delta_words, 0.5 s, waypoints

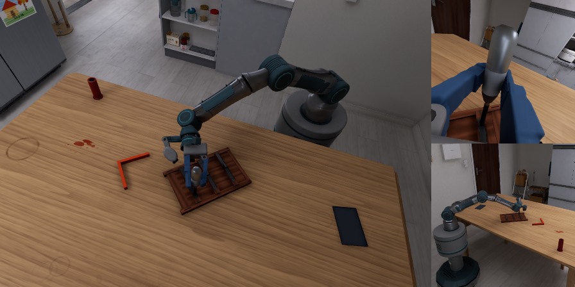R -17 730 389, 8 18 -98, -100 1 -8, 29. Base. Camera 887, 7 79 61, 100 -9 0

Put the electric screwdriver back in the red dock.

R down 2 near 2 tipaway 1 close 28
